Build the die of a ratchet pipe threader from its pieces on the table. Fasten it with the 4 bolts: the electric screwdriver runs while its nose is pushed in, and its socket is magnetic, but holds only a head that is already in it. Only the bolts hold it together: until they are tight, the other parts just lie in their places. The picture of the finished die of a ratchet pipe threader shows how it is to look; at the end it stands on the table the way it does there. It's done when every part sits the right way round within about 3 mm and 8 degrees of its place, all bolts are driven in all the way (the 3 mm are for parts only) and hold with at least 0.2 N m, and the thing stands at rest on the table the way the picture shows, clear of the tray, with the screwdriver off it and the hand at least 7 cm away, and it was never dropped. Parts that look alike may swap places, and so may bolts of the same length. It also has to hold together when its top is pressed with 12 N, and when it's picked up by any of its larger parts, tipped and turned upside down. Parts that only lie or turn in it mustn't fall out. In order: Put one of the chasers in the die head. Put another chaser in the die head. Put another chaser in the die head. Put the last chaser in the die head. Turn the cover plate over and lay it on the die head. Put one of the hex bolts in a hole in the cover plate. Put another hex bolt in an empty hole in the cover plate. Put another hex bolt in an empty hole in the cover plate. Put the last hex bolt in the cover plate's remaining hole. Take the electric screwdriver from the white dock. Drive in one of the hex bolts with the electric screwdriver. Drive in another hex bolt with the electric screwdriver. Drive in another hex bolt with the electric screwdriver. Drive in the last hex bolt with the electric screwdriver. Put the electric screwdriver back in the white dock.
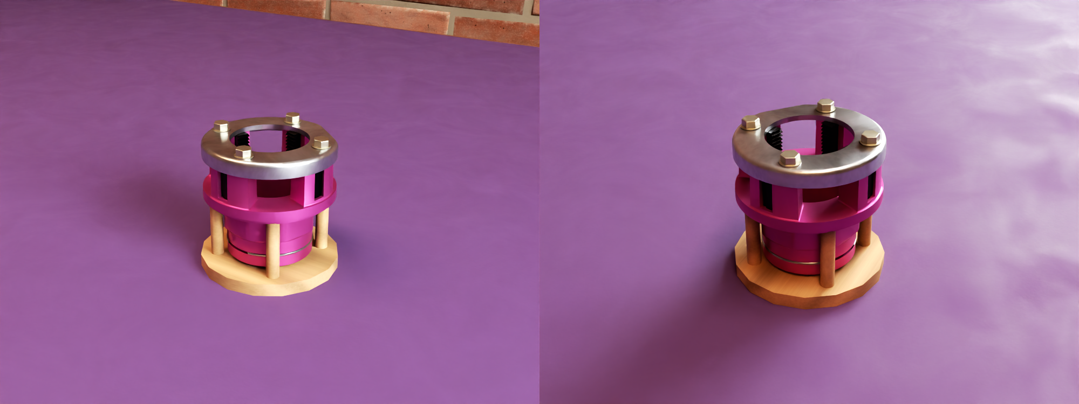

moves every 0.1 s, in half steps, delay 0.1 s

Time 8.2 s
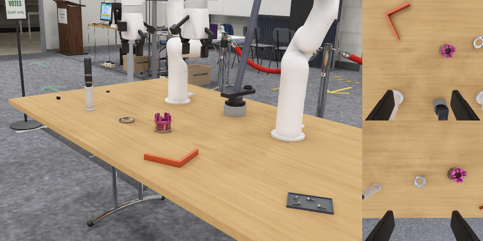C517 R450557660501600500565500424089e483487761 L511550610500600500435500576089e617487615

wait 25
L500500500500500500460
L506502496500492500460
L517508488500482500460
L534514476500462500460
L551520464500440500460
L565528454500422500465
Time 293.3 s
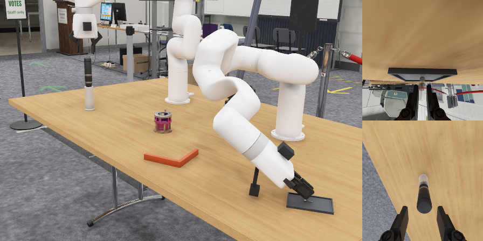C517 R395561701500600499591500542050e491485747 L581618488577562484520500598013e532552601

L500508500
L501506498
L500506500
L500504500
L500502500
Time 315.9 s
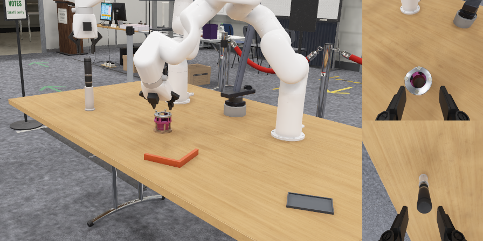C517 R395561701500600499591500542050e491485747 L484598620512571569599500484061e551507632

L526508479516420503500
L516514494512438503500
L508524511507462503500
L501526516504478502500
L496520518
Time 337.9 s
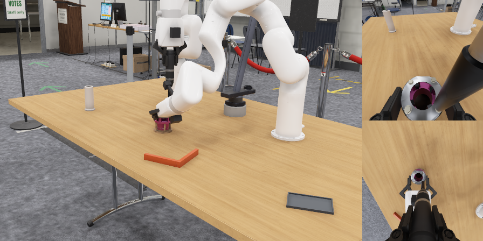C517 R489559628500600500591500542032e495486735 L483610629463550578591500542067e557502633

hold
hold
hold
hold
hold
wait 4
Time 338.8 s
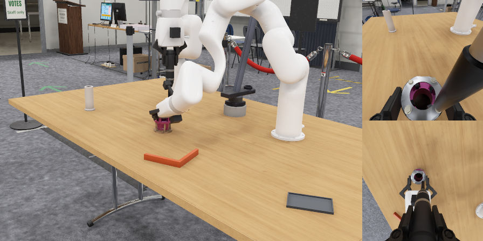C517 R489559628500600500591500542032e495486735 L483610629463550578591500542067e557502633

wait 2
R501502498
R502506496
R501510498
R500508500
R500510500
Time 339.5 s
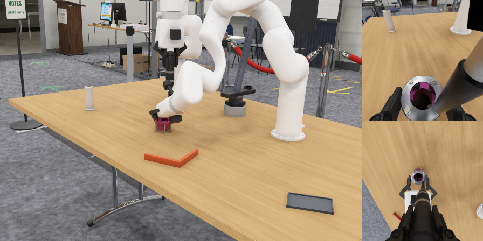C517 R489560628500600500591500542032e494486734 L483611629463550578591500542067e557502633

R500512500
R500506500
R500508500
R500510500
hold
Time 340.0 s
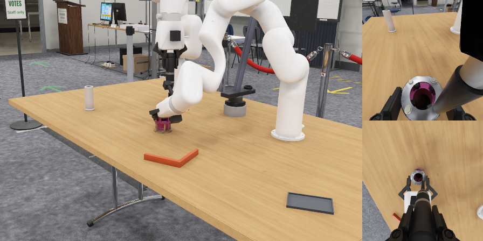C517 R489561628500600500591500542032e494486734 L483611629463550578591500542067e557502633

hold
R499510502
hold
R500510500
R500510500
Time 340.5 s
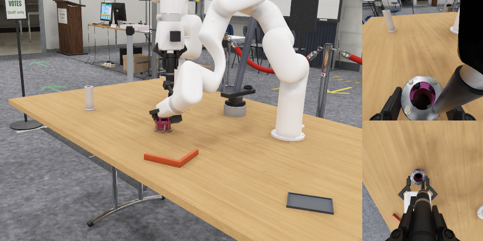C517 R489562628500600500591500542032e494486734 L483611629463550578591500542067e557502633

hold
R499510502
R499510502
hold
R499512502
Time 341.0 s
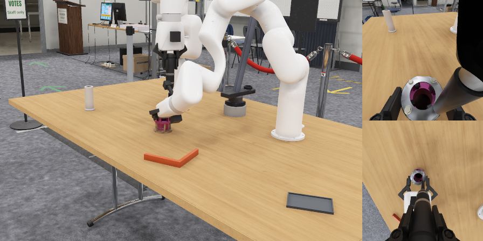C517 R489562628500600500591500542032e494486733 L483611629463550578591500542067e557502633

hold
hold
hold
hold
hold
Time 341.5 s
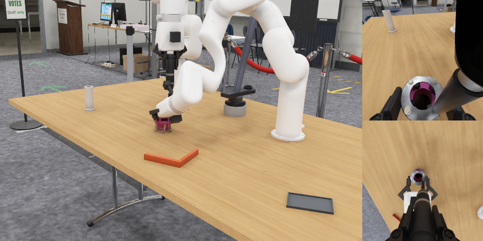C517 R489562628500600500591500542032e494486734 L483611629463550578591500542067e557502633

R500510500
R500512500
hold
hold
R499510502
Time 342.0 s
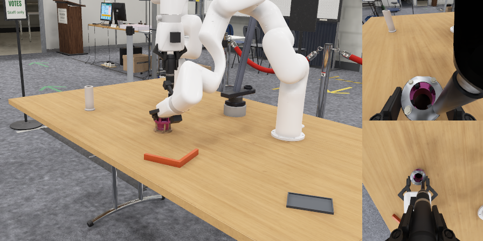C517 R489563628500600500591500542032e494486733 L483611629464550578591500542067e557502633

hold
hold
hold
R499512502
hold
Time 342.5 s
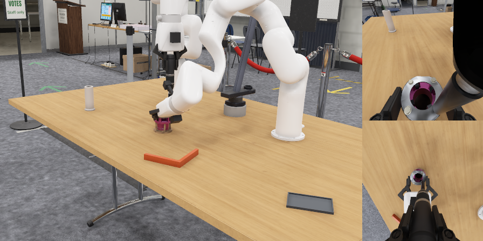C517 R489563628500600500591500542032e494486733 L483611629463550578591500542067e557502633

hold
hold
hold
R500512500
hold
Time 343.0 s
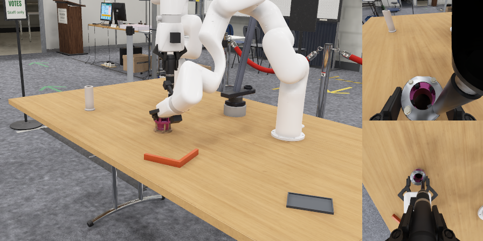C517 R489563628500600500591500542032e494486733 L483611629463550578591500542067e557502633

hold
hold
hold
hold
hold
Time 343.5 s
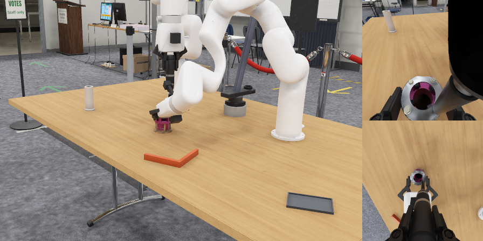C517 R489563628500600500591500542032e494486733 L483611629463550578591501542067e557502633

hold
hold
hold
R499512502
hold
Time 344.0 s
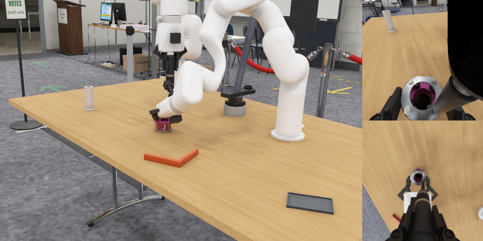C517 R489563628500600500591500542032e494486733 L483611629463550578591501542067e557502633

hold
hold
hold
hold
hold
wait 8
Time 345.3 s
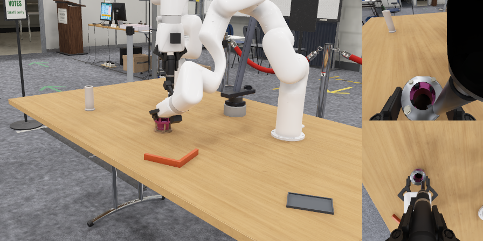C517 R489564628500600500591500542032e494486733 L483611629463550578591501542067e557502633

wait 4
R499506502
R499498502
R497486501
R494474499
R482464491
R462472482
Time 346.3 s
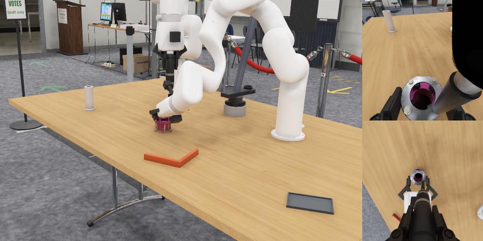C517 R488560627500600499591500542032e494486734 L483611629463551578591501542067e557502633

R453496482
R463504484501500498500
R484500488
R495502496
hold
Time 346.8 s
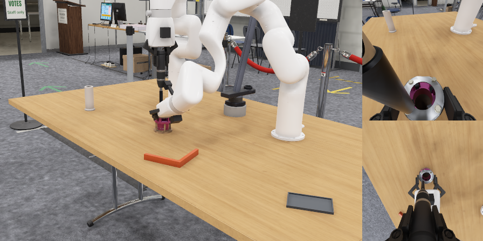C517 R480559624501600500591499542032e491487730 L483611629463550578591501542067e557502633

hold
hold
R500498500
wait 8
R501500498
R501504498
R502508496
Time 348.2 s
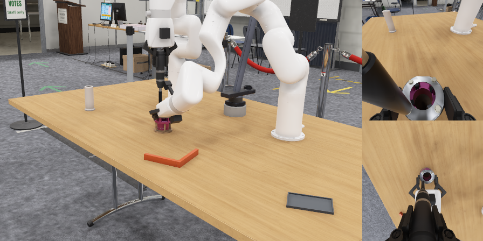C517 R480559623501600500591499542032e490487729 L483611629463550578591501542067e557502633

R501510498
R500510500
R502512501
R501514503
hold
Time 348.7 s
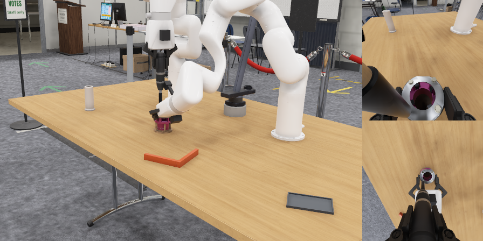C517 R480561623501600500591500542032e490488729 L483611629463550578591501542067e557502633

R501510503
R501512503
hold
R504512500
hold
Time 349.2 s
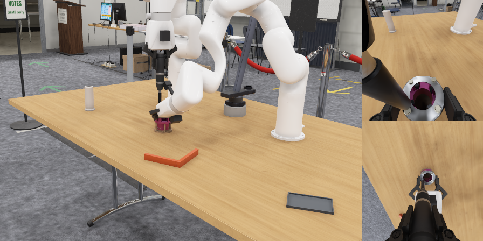C517 R480561623500600501591499542032e490488728 L483611629463550578591501542067e557502633

hold
hold
R498512504
hold
R498512504
